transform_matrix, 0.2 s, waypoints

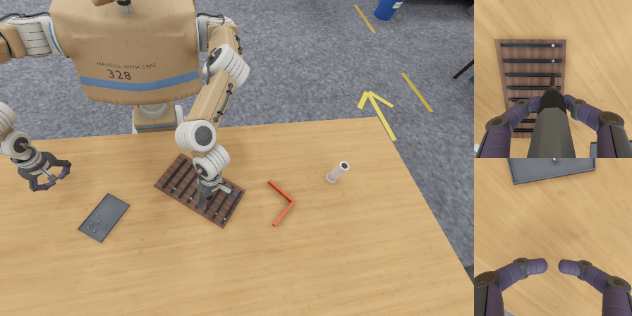R 370 -303 850, 0 0 -100, 65 -76 0, 12, tips 0 -15 130, 0 14 130. L 519 170 909, -1 -1 -100, 78 -63 0, 22, tips 0 19 145, 0 -20 146. Base. Camera 785 117 1637, -46 21 -86, 20 97 12
right matrix: 0.756 0.654 0.000 0.370 0.654 -0.756 0.000 -0.303 0.000 0.000 -1.000 0.850; gripper: 0.012; thumb: 0.000 -0.015 0.130; index: 0.000 0.014 0.130
left matrix: 0.625 0.780 -0.015 0.519 0.780 -0.625 -0.014 0.170 -0.020 -0.003 -1.000 0.909; gripper: 0.022; thumb: 0.000 0.019 0.145; index: 0.000 -0.020 0.146
base: 0.000 0.000 0.000

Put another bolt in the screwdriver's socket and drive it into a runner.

right thumb: 0.000 -0.015 0.129
left matrix: 0.625 0.780 -0.015 0.519 0.780 -0.625 -0.014 0.170 -0.020 -0.003 -1.000 0.906; gripper: 0.008; thumb: 0.000 -0.004 0.134; index: 0.000 0.013 0.130
